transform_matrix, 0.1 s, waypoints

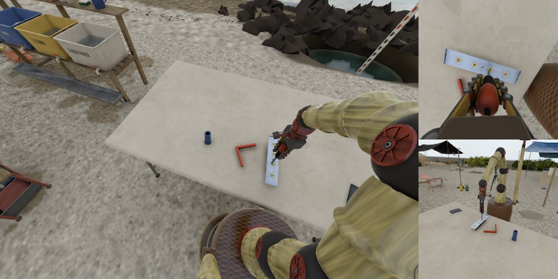R 453 -86 176, 2 1 -100, -97 -23 -2, 31. Base. Camera 44 201 874, 52 8 -85, 16 -99 0
matrix: 0.229 -0.973 0.017 0.453 -0.973 -0.229 0.005 -0.086 -0.001 -0.018 -1.000 0.176; gripper: 0.031
base: 0.000 0.000 0.000

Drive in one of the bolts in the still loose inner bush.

matrix: 0.184 -0.983 0.016 0.452 -0.983 -0.184 0.005 -0.087 -0.002 -0.016 -1.000 0.177; gripper: 0.015
base: 0.000 -0.001 0.001
